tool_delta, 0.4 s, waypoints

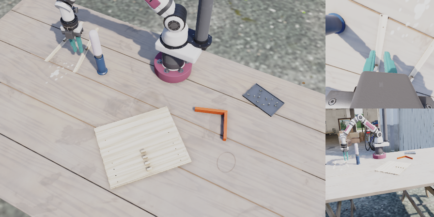R -377 1024 1000, 0 100 -1, -98 0 18, 18. Camera 1091, 0 83 56, 100 0 0

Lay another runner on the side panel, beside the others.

R436497525500499506500
